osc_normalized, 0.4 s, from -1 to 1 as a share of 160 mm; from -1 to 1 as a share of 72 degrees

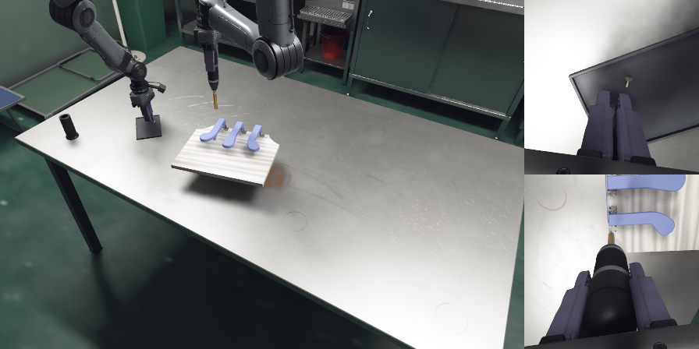R 230 -1 329, 0 2 -100, -97 -25 0, 36. L 259 333 16, 1 -7 -100, -99 -12 0, 7. Base. Camera -762 -586 900, 68 28 -68, 39 -92 1

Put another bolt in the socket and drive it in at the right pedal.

[0.000, 0.000, 0.000, 0.000, 0.000, 0.000, 1.00, 0.000, 0.000, 0.000, 0.000, 0.000, 0.000, 1.00, 0.000, 0.000, 0.000]
